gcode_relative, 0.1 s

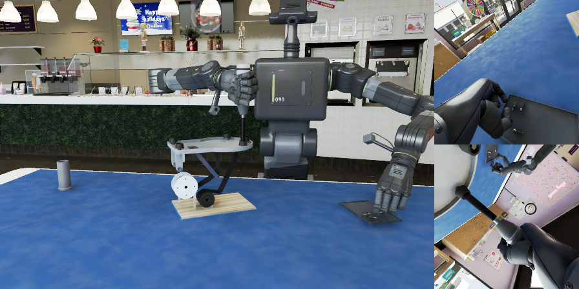R 625 -139 333, 100 2 -10, -3 99 -13, 0, tips 36 63 103, 20 35 71, 5 34 71, -9 29 66, -21 28 66. L 571 223 21, -8 -17 -98, -91 41 0, 3, tips 17 -34 106, 18 -60 108, 7 -43 74, -10 -41 66, -21 -39 60. Base. Camera 1491 -43 381, -97 -17 -20, -18 98 -1

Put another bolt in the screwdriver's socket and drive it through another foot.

T2 G91 G1 X0.0 Y0.0 Z0.0 A0.0 B0.0 C0.0 S3.3
